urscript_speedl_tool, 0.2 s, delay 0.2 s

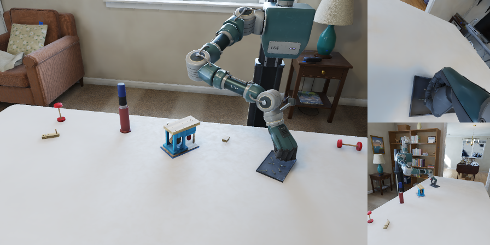R 365 647 842, -1 99 12, 50 10 -86, 0, tips 18 40 107, 19 53 108, 7 44 71, -10 41 63, -21 40 57. Base. Camera 662, 1 51 86, 100 -1 0

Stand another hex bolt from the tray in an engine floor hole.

speedl(in_tool([-0.143, -0.107, -0.069, -0.04, -0.28, 0.26]), a=5)
rq_move(255)
set_thumb([0.000, 0.000, 0.000])
set_index([0.000, 0.000, 0.000])
set_middle([0.000, 0.000, 0.000])
set_ring([0.000, 0.000, 0.000])
set_little([0.000, 0.000, 0.000])
set_base([0.000, 0.000, 0.00])
